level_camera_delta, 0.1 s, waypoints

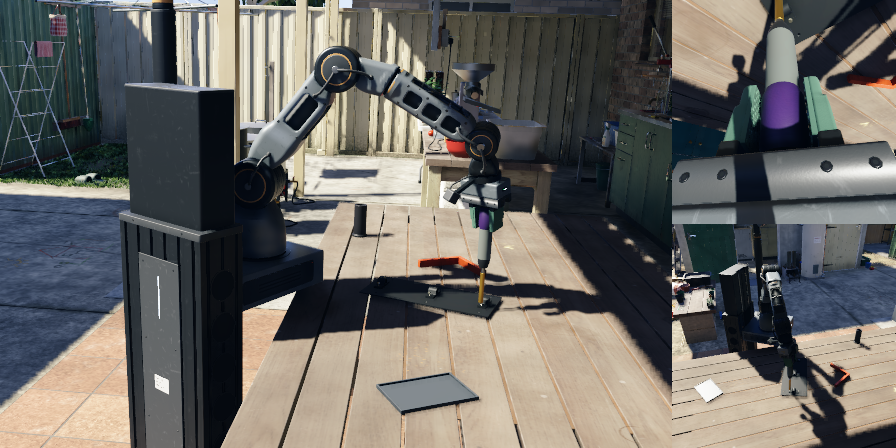R 347 364 1476, 16 98 14, -70 1 71, 35. Base. Camera 571, 1 25 97, 100 -3 0

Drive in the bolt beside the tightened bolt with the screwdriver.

R501501500500500500465 B500500500
